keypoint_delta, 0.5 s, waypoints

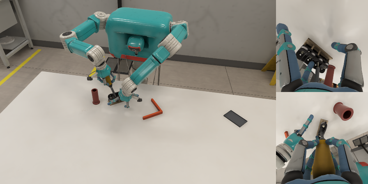R -158 699 923, 20 96 21, 3 -22 97, 28, tips 0 -19 123, 21 0 122, 0 23 122, -21 0 122. L -74 837 917, -20 88 42, 37 47 -80, 67, tips 0 40 121, 95 0 109, 0 -41 121, -96 0 109. Base. Camera 1649, 1 64 77, 100 -2 0

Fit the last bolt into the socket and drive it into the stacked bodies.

R515494513491500503481512475t501525485i465496475m503467478r533496477 L500500500499497503502501496t500499499i501500499m500501500r499500500 B500500500
